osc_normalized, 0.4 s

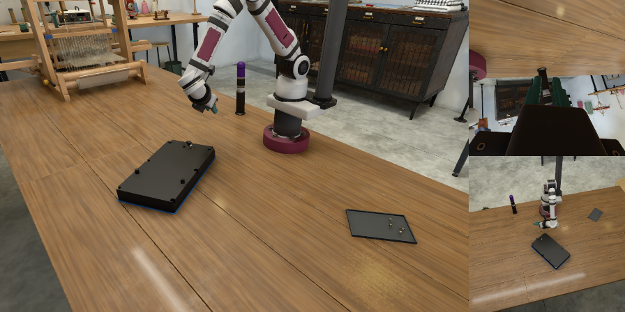R 222 -161 143, -62 -48 -62, 41 -87 26, 16. Camera 803 615 538, -57 -64 -52, -75 66 1

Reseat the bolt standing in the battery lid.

[0.382, 0.146, -0.138, -0.085, 0.395, 0.676, 0.59]
